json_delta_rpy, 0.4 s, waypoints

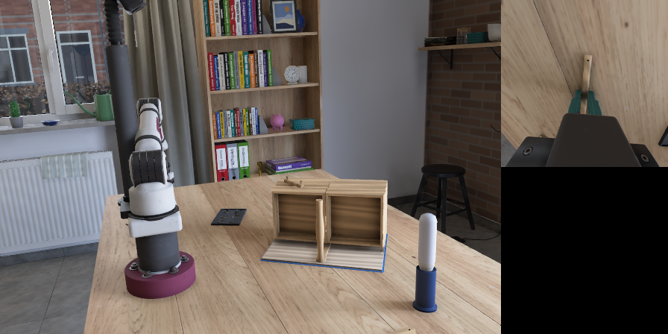R 50 523 12, 0 0 -100, 92 -40 0, 12. Camera -18 -1036 523, 24 94 -23, 96 -26 -6

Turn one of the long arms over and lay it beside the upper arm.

{"arm": {"position": {"x": 8.0, "y": -3.1, "z": 18.6}, "grip": 0.00}}
